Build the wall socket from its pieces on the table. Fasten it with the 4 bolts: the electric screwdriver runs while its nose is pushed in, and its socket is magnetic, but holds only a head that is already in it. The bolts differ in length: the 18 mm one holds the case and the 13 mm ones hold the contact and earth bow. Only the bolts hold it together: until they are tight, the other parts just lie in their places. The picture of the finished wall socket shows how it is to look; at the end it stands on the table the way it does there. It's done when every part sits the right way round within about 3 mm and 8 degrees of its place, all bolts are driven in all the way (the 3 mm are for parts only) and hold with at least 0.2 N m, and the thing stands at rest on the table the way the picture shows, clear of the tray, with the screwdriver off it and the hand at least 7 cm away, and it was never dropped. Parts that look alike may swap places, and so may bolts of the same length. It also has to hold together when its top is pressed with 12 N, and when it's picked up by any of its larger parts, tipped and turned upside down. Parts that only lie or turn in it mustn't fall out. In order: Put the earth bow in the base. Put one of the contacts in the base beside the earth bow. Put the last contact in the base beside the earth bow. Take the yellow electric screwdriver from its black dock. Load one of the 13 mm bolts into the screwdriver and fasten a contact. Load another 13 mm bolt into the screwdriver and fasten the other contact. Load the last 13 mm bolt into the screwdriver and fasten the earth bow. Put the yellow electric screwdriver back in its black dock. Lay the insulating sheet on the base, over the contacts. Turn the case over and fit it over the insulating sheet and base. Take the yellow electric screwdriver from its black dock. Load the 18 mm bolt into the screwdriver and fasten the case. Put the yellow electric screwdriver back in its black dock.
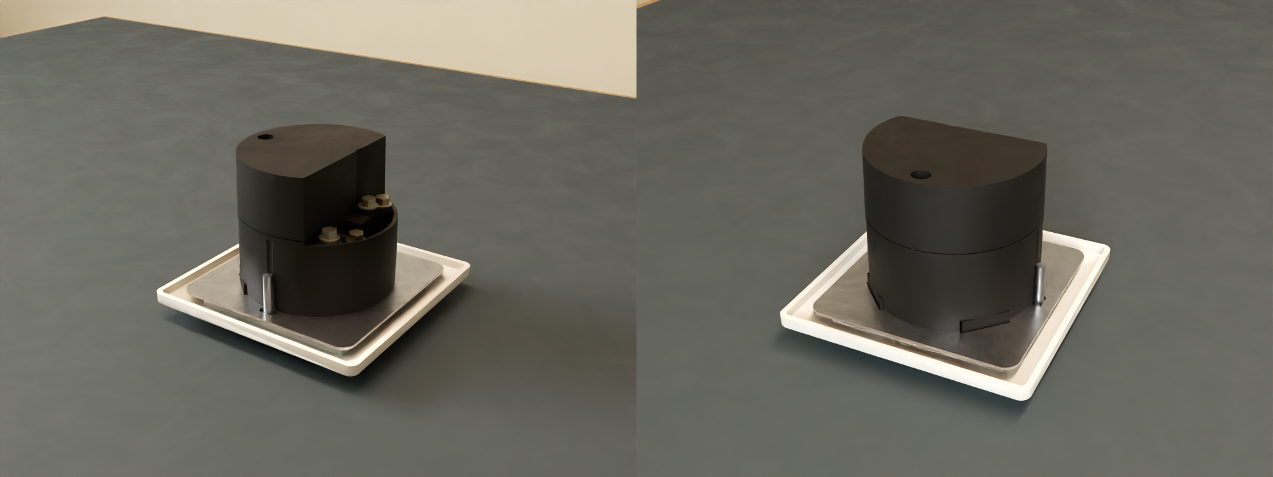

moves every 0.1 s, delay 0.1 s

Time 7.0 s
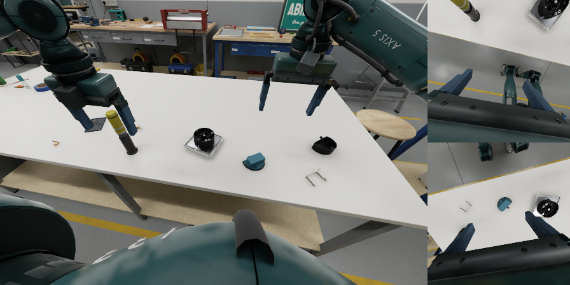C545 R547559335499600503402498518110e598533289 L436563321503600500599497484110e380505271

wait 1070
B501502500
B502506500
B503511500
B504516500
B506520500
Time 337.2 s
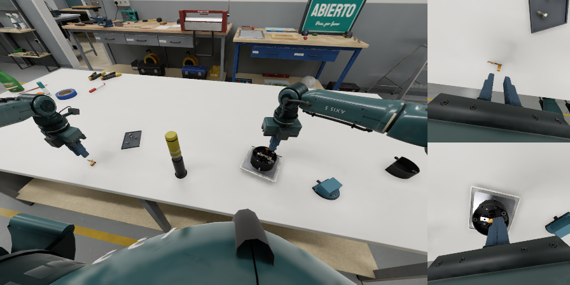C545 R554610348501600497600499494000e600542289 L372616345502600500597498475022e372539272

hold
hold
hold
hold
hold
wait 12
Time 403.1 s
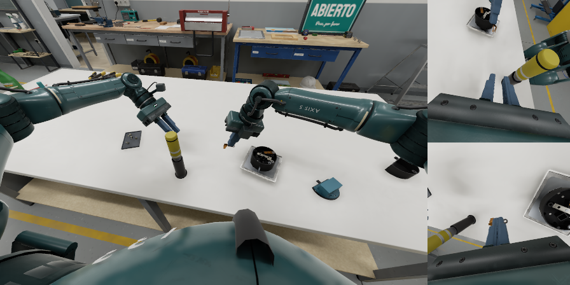C545 R515602347471595506596529501000e591543293 L466596354563568464461487409017e397544306

R532502493491525493500
R532502494492526493500
R532502494493526492500
R531502494494525492500
R531503495495526492500
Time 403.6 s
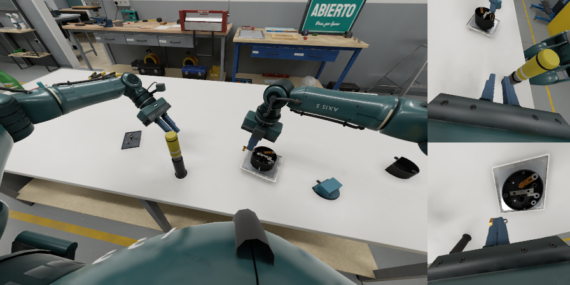C545 R533603343485599501587514453000e597540290 L466596354563568464461487409017e397544306

R530504495495524493500
R527506496496521494500
R521508496498516495500
R513511497499509497500
R506511498499504498500
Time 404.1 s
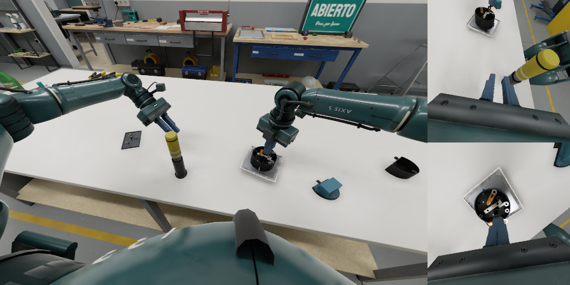C545 R549606341497600498562500421000e602538287 L466596354563568464461487409017e397544306

R502508499
R500504500
hold
hold
hold
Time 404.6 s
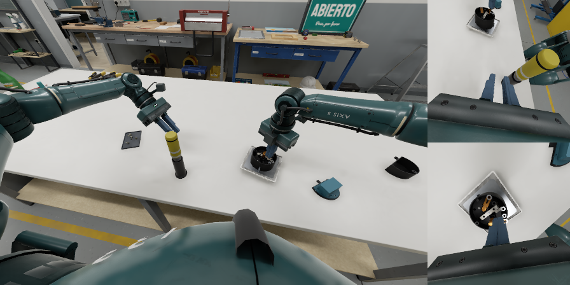C545 R550610340499600497559498419000e602540287 L466596354563568464461487409017e397544306

hold
hold
hold
hold
hold
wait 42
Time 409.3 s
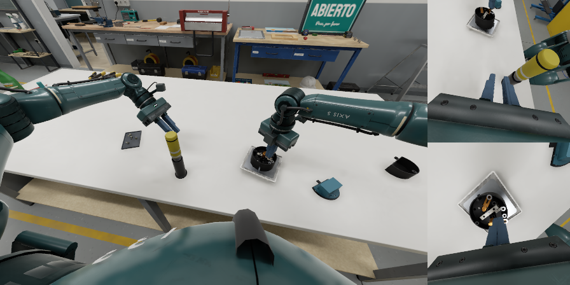C545 R550610340499600497559498419000e602540287 L466596354563568464461487409017e397544306

hold
hold
hold
hold
hold
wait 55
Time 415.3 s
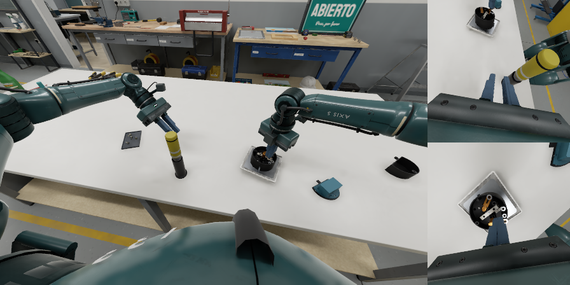C545 R550610340499600497559498419000e602540287 L466596354563568464461487409017e397544306

hold
hold
hold
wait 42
R500502500500500501500
R501504500
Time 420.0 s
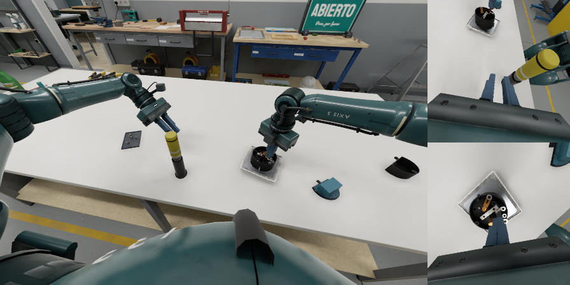C545 R550610340499600497559498419000e602540287 L466596354563568464461487409017e397544306

R501505500500500501500
R500505501
R500504501
hold
hold
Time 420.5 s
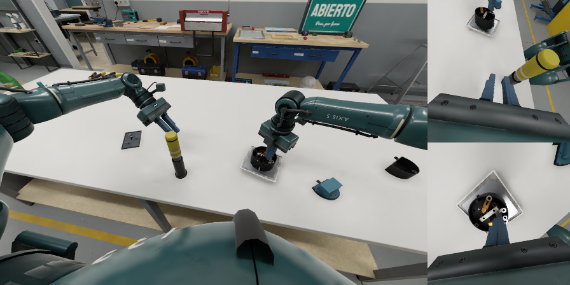C545 R550612341497600497559499419000e602541287 L466596354563568464461487409017e397544306

hold
hold
hold
hold
hold
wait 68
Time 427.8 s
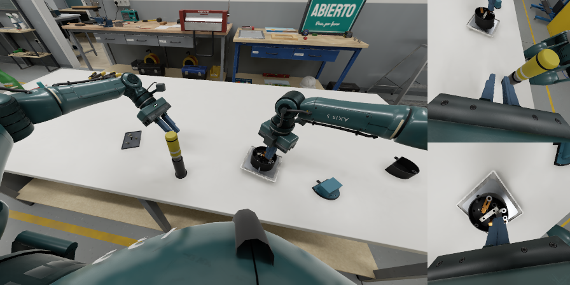C545 R550612341497600497559499419000e602541287 L466596354563568464461487409017e397544306

hold
hold
hold
hold
hold
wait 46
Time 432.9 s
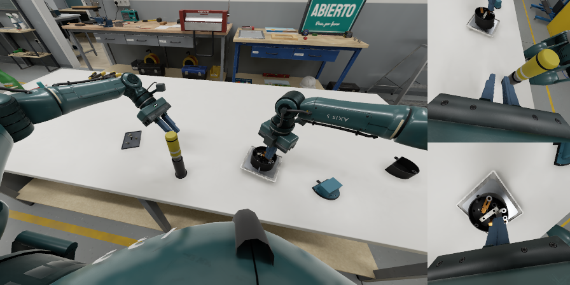C545 R550612341497600497559499419000e602541287 L466596354563568464461487409017e397544306

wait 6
R500501499
R500503499
R500505499
R500507500
R499508500
R500507499
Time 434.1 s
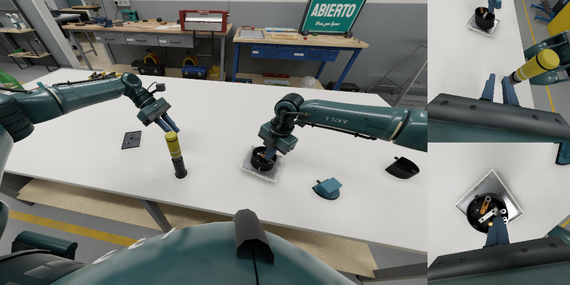C545 R550614340497600497559499419000e602542287 L466596354563568464461487409017e397544306

hold
hold
R500501500
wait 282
R500501501
R501501501
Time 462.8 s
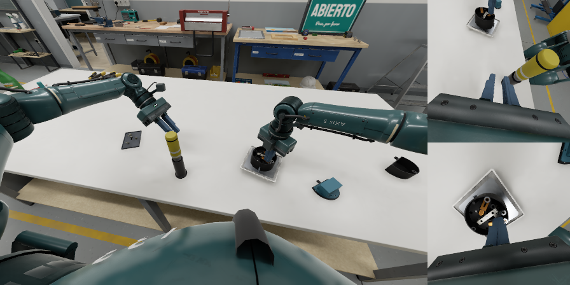C545 R550616340497600497559499419000e602543287 L466596354563568464461487409017e397544306

hold
hold
hold
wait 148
R500501500501500500514
R500501500501500500508
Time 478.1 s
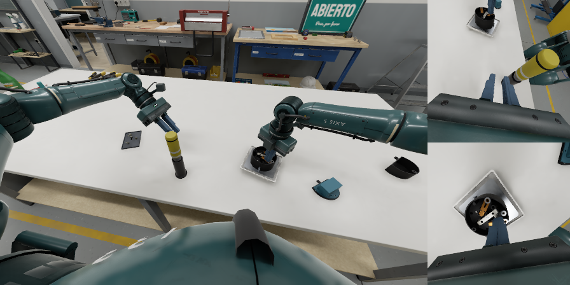C545 R551616340497600497559499419000e602543287 L466596354563568464461487409017e397544306

R500500500500500500500
hold
hold
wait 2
R500498501
R500494500
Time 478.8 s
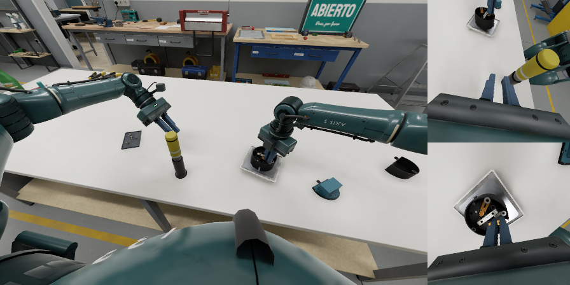C545 R551616340497600497559499419006e602543287 L466596354563568464461487409017e397544306

R500487500
R500482500
R500479500
R500481500
R500487500
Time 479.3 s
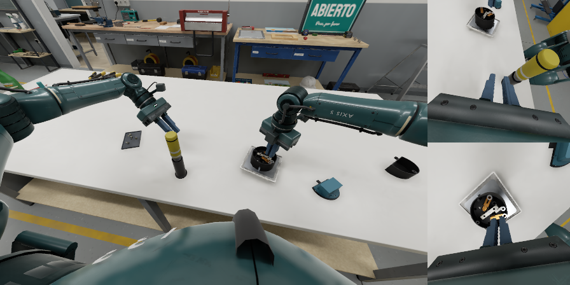C545 R551608340497600497559499419006e603540286 L466596354563568464461487409017e397544306

R500493500
hold
hold
hold
hold
R500500500
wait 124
B500503500
B500509500
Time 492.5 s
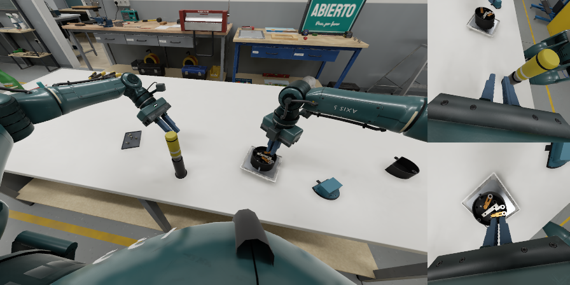C545 R551605340497600497559499419006e603538286 L466596354563568464461487409017e397544306

B500516500
B500522500
B501528500
L500500500 B501532500
B500533500
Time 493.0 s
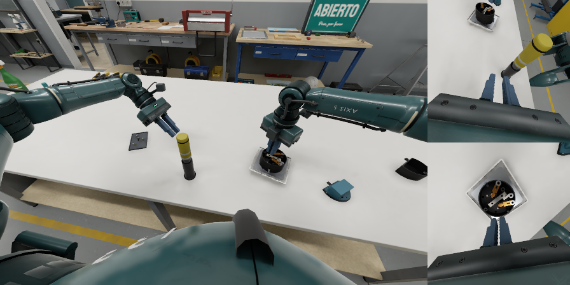C545 R550605340497600497559499419006e605538286 L466596354563569464461487409017e399544306

B500533499
B500531499
B501527500
B500522500
B500516500
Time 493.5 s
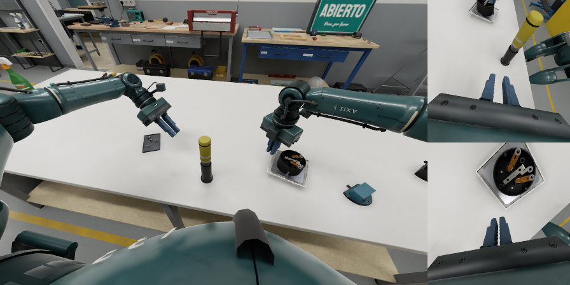C545 R551605340497600497559499419006e605538286 L466596354563568464461487409017e399544306

B500509500
hold
hold
hold
hold
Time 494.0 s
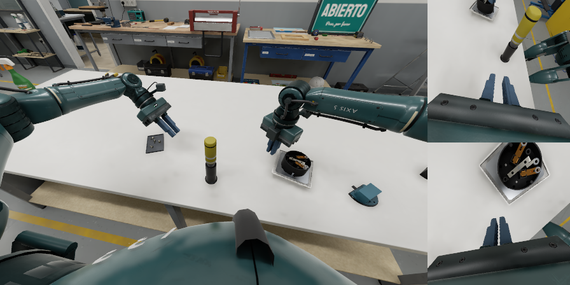C545 R551605340497600497559499419006e603538286 L466596354563568464461487409017e397544306

hold
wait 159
R499499500 L499501500
R497497500 L497502501502501501500
R492491501500498500540 L492504504505504502493
R486484502500497500540 L487507509509507503500
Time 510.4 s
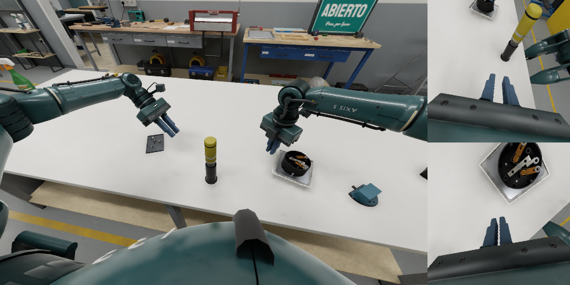C545 R550604340497600497559499419006e603538286 L465596354562570464460489409015e397544306

R479477503501496500540 L481512514513511505500
R472471502501495500538 L474517517516514507500
R468468502500494500500 L470520519518516509500
R467467501500493500500 L469521520518517510500e505497504
R465468499500493500500 L468520520517518510500
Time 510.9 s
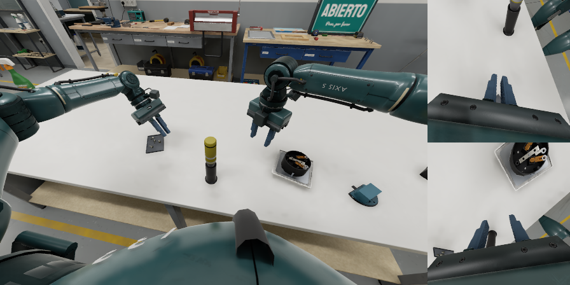C545 R536590342498600498566500425050e595532291 L453605363545585473440506420010e399544307

R464470497500493500500 L467518520516519511500
R463473494500492500500 L467519518515519511500
R462478491500492500500 L469519517514520512500
R461482488500492500500 L474520514513520513500
R461486485500491500500 L481521511512520513500
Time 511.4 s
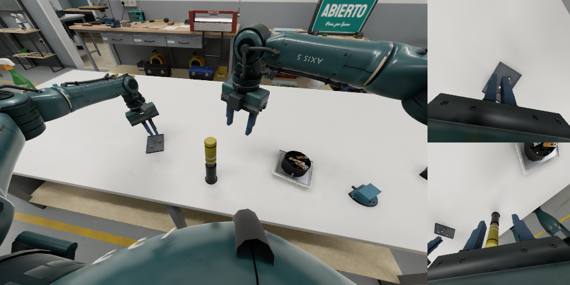C545 R516576338498600498576500435057e581524296 L435616372519597486414510450010e401544309

R463492484500491500500 L487521507510519512500e502499502
R465499484499491500500 L493519504507516510500
R472505487499493500500 L497514502505511507500
R482509491500496500500 L500509500503506504500
R491510494500498500500 L500504499
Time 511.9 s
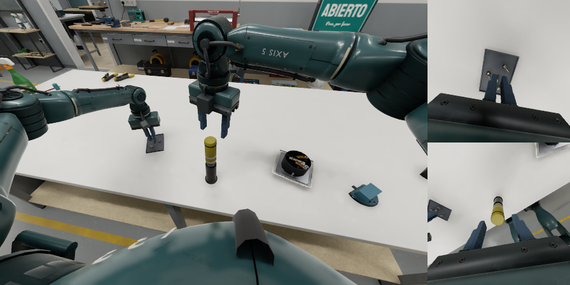C545 R498573331499600497585499448057e568522298 L430625375499600498403498477010e402544310

R497508497 L500501500501501501500
hold
L500500500500500500500
hold
hold
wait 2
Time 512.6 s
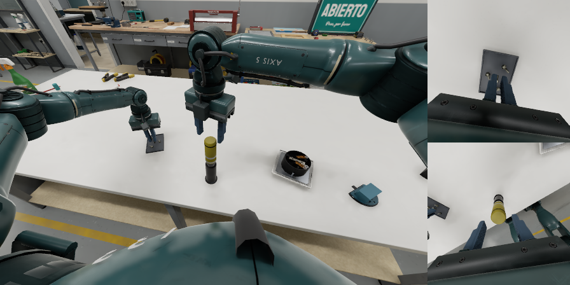C545 R497576329499600496586499448057e566523299 L430625375498600499402497479010e402545309

R500501500
hold
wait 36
R500504500
R500510500
R499520501
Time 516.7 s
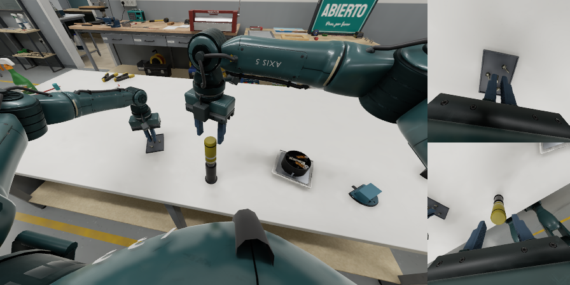C545 R497578329499600496586499448057e566524299 L430625375498600499402497479010e402545309

R499528501
R499532500
R499532499
R500526499
R501519500
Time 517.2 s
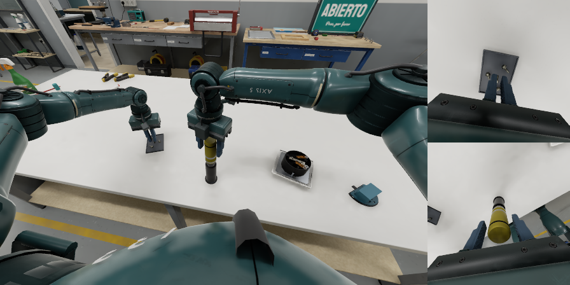C545 R496593329499600496586499448057e566531300 L430625375498600499402497479010e402545309

R501512501
R500507501
R500502501
hold
R500500500500500500460
R500500500500500500460
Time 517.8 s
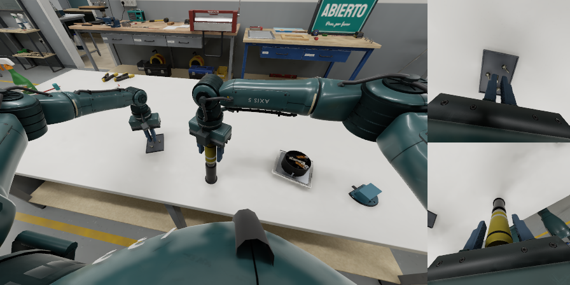C545 R497597330499600496586499448057e566534301 L430625375498600499402497479010e402545309

R500500500500500500460
R500500500500500500460
R500500500500500500461
hold
hold
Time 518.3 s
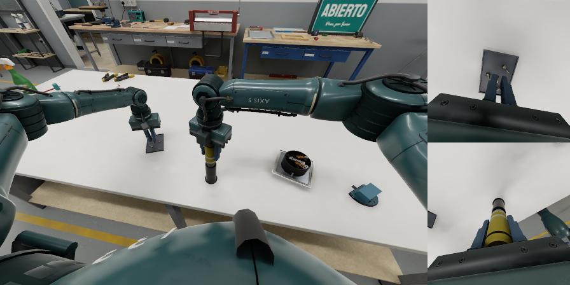C545 R497597330500600496586498448037e566534301 L430625375498600499402497479010e402545309

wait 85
R499499500 L500502500
R499497501 L501504501
R499490501 L501509501500499500500
R499481501 L501513500
R501473501 L500512500499499500500
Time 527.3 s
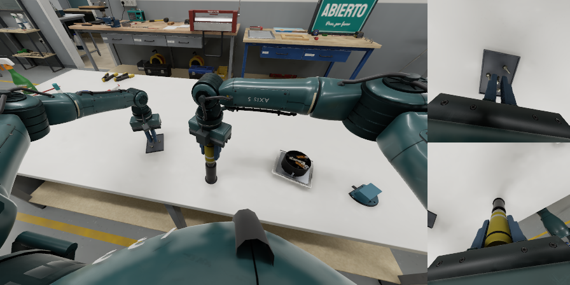C545 R496596330499600496586499448037e566533300 L431627375498600499402497478010e403546310

R501469501 L500508501
R501465502
R500464501 L500501500501500500490
R500463500
R500464499
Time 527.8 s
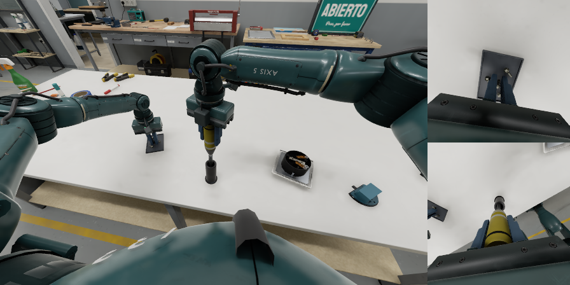C545 R497579331499600496586499448037e566525299 L431631375498600498403497477008e404548310

R501468499
R500474498
R500483499
R500490499
R500495500
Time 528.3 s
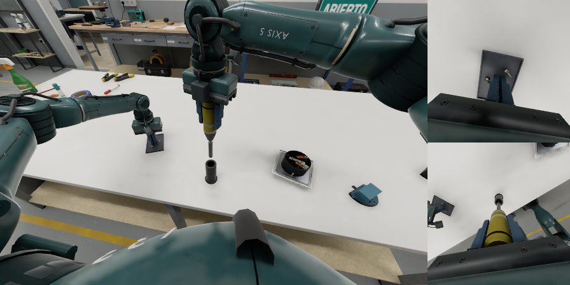C545 R497565330499600496586499448037e565518298 L431631375498600499403497477004e404548310

hold
hold
hold
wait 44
R501499500
R503499501500501501500 L500497500
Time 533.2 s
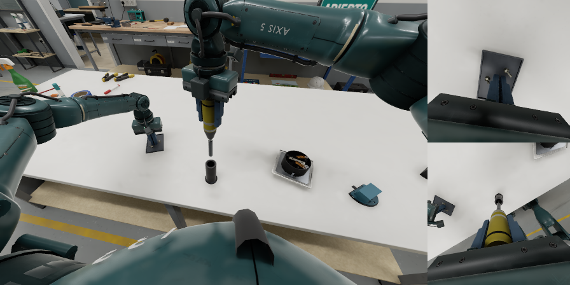C545 R497564330499600496586499448037e565517298 L431631375498600499403497477004e404548310

R508499504500503504500 L501492499500501500500
R516500509500507507500 L503485499501502500500
R525500515499511511500 L509480498502505499500
R532501519499514515500 L519478496505510497500
R536501521498516517500 L530480493508515496500e488487493
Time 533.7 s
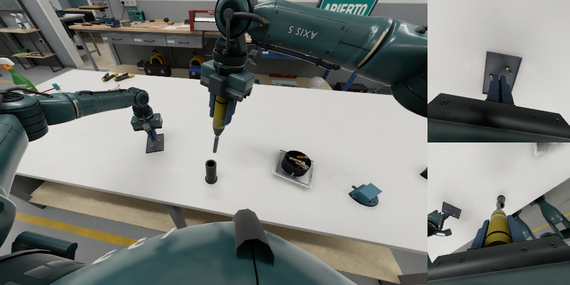C545 R505564335486599497578509438037e574520297 L433625374499600501401499483004e402545309

R537501522497517517500e542517487 L541482491511520495500
R537500523496517517500 L547484490513523495500
R536499524495517518500 L550485490515524496500
R536502524493516518500 L550487489516524497500
R535502524493515518500 L550487490517523497500
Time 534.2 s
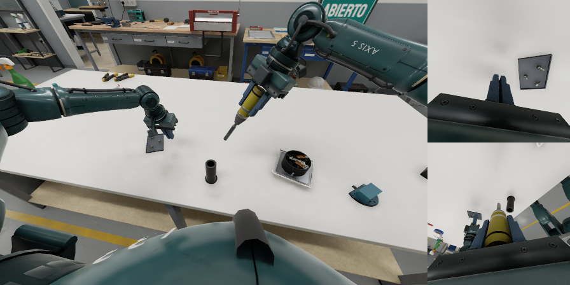C545 R525565347454589499549525416037e596530290 L457615369511597523403505523004e398539307

R530504520493513516500 L550487489517523499500
R520505515495510512500 L549486488518523500500
R510506510496507508500 L549485488519522501500
R502507504498503504500 L549486489519521502500
R498506501 L550486489520521503500
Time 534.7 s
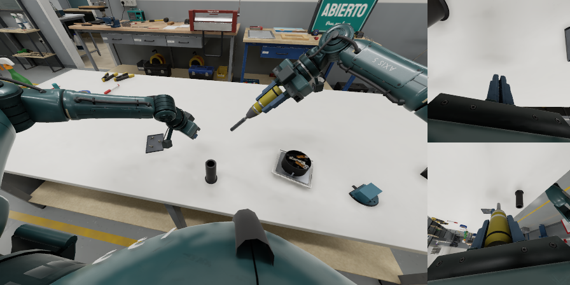C545 R536568356435576501526524406037e603539286 L483608364526585546421491561004e401539309

R497503499 L550487489520519504500
R497501499 L547487488520517505500
R499500500500500501500 L541487489518515505500
L531490491514512504500
L519494494509507502500
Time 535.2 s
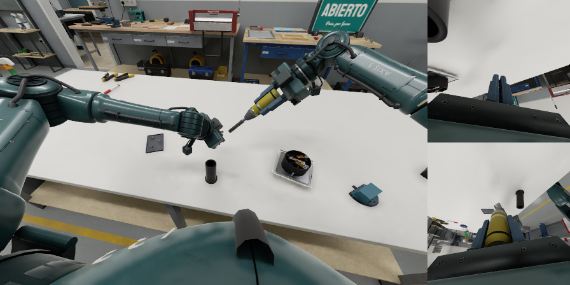C545 R535570356434575501526524406037e603540286 L507601358537568563446461574004e413540316

L509497497505503501500
L503498499
hold
hold
hold
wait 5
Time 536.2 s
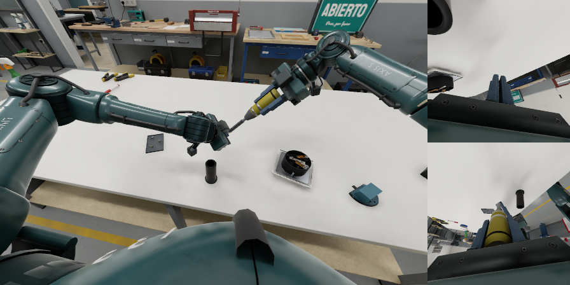C545 R535570356434575501526524406037e603540286 L511600357539565566450455574004e417540317

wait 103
L500501499
hold
L501500499
L502498500
L502497500
R500499499504495500500 L502498500
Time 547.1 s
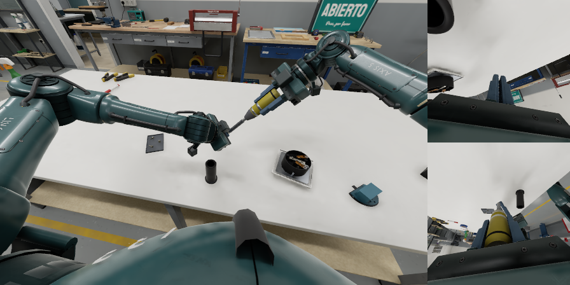C545 R535570356434575501526524406037e603540286 L512600357539565566450455574004e417541317

R500499499511486499500 L502498500500501500500
R499499499517480499500
R499500500518478499500 L500498500
R499500500518478500500
R500500500518478500500 L500498499
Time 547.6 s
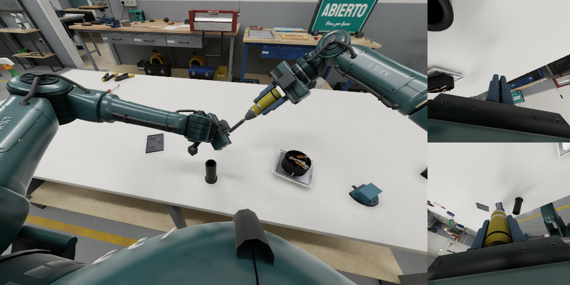C545 R535569356435576500552544427037e602541286 L512599357539565565451455574004e418540317

R500499500519477499500
R499500500519477499500 L501500499
R499500500519478499500
R499500500518478499500 L502500500
R499500500518478499500 L501499501
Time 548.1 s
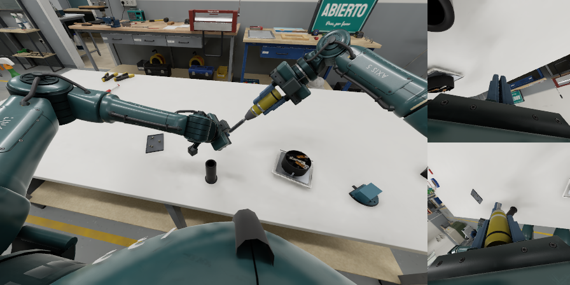C545 R535569356437577500575561473037e602543287 L512599357539565565451455574004e418540317

R499500500518478500500 L500498501
R499500499519477500500 L499498500
R499500499518477500500 L500498499
R500500499518478499500 L501499499
R500500500518478499500 L501500499
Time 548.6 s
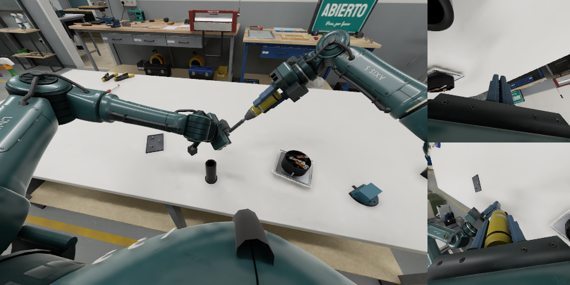C545 R534569355438578500576560526037e601545287 L512599357539565565451455574004e417540317

R501499500514482499500 L501501499
R501498500507491500500 L501500500
L501499500
hold
hold
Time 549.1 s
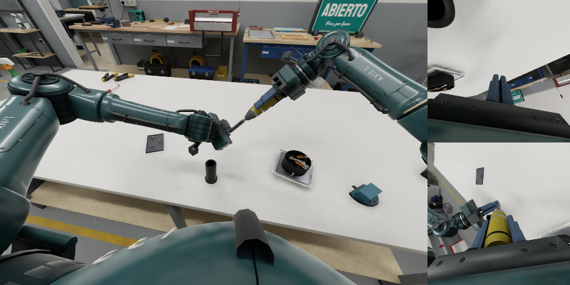C545 R534569355439579501568553551037e601546287 L513599357539565565451455574004e418540317

hold
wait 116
L500500501500500500514
L500500501500500500507
L500500500
hold
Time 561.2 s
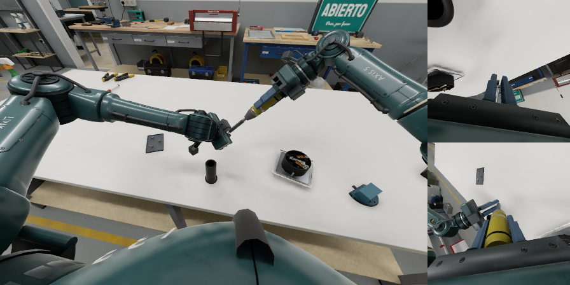C545 R534569355438579501568553550037e601546287 L513599357539565565451455574011e418540317

hold
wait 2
L499498498
L497494495
L494490492500499500500
R502499499500500499500 L488489492498497499505
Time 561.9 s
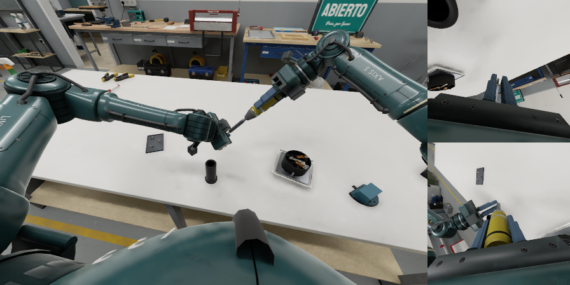C545 R534569355438579501568553550037e601546287 L512597355539565565450455574011e417539317

R505500497500500498500 L480492495494493497500
R513500494501500495500 L472499501490488496500
R525500490500499491500 L465506508487482494497
R536500484500498486500 L461512512486478494500
R544501479500498482500 L459515514486477494500
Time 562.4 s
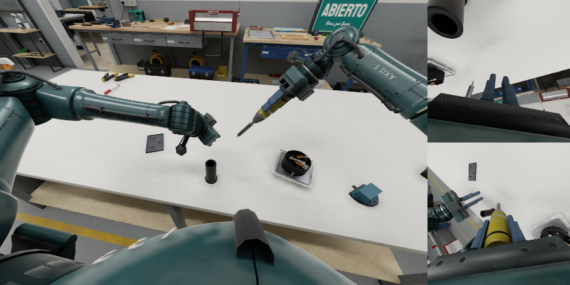C545 R542570352447585500573545551037e604544285 L498596356530573562432471567012e408538313

R548502476500498480500 L460514514486476494500e484501490
R551502475500498480500 L458514514487475494500
R551503476499498480500 L458514514488474494500
R553505476498498480500 L458516515488473495500
R548504479499497482500 L458514516490473496500
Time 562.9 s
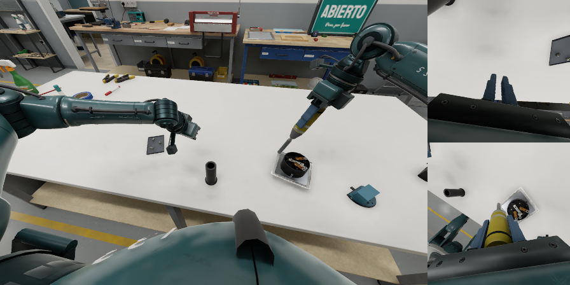C545 R569575339482598499583516554037e615539275 L476607363513584552406494533013e400542308

R540506482499498485500 L458514516491473496500
R527509488499499489500 L458513516492473497500
R514511494 L458513516492472498500
R506511497500499498500 L458513516493471498500
R502507500500500499500 L459513515495472499500
